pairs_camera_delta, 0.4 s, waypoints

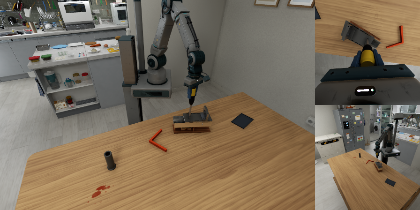R 205 -58 966, 2 81 59, -79 37 -48, 34. Base. Camera 811, -2 -81 -59

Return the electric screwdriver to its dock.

position x=-6 y=-13 z=-13 rotation rx=+0.0 ry=+0.3 rz=+0.3 grip=-10 | base forward=+0 left=+0 turn_left=+0.0
